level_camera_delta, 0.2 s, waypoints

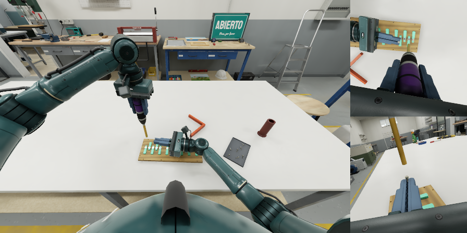R -88 473 349, -98 3 17, 17 1 99, 2. L -131 289 354, 0 100 2, -98 -1 17, 32. Base. Head 0 42. Camera 555, 0 67 74, 100 0 0

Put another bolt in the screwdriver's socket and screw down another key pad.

R480499501501500504498 L500499500500500500468 B500500500
